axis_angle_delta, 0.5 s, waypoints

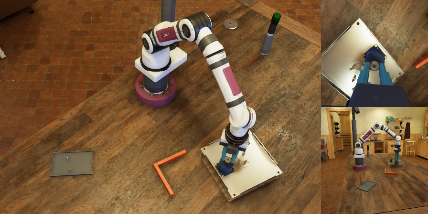R 445 -93 876, -1 3 -100, -89 -45 -1, 19. Camera 673 -657 1880, -42 44 -79, 70 71 2

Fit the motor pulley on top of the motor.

position: 0.0 0.0 -0.5; rotation: -0.95 0.32 0.01 0.7; gripper: 0.0
